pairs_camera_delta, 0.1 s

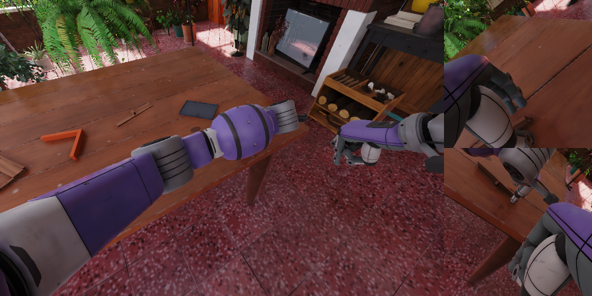R 279 30 419, 0 64 77, -53 -65 54, 0, tips 21 44 81, 17 48 125, 7 44 75, -10 40 66. L 109 -73 642, -7 48 88, 35 84 -42, 31, tips 15 -24 125, 24 -70 125, 6 -70 125, -10 -41 66. Base. Head 13 50. Camera 473, 0 -64 -77

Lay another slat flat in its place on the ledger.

R: position x=+0 y=+0 z=+0 thumb thumb_x=+0 thumb_y=+0 thumb_z=+0 index index_x=+0 index_y=+0 index_z=+0 middle middle_x=+0 middle_y=+0 middle_z=-1 ring ring_x=+0 ring_y=+0 ring_z=+0 | L: position x=+0 y=+0 z=+0 grip=-8 thumb thumb_x=+0 thumb_y=-7 thumb_z=-1 index index_x=+0 index_y=+3 index_z=-1 middle middle_x=+0 middle_y=+3 middle_z=-1 ring ring_x=+0 ring_y=+0 ring_z=-2 | base forward=+0 left=+0 turn_left=+0.0 | head pan=-0.2 tilt=+0.0
